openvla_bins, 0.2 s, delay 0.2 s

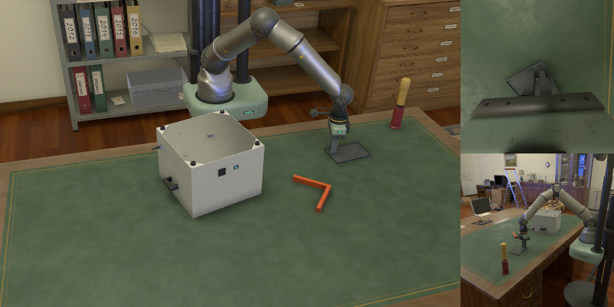R 381 -20 1878, -2 81 58, 3 -58 82, 9. Base. Camera 1065, 2 -82 -57

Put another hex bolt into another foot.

128 128 128 128 128 128 23 128 128 128
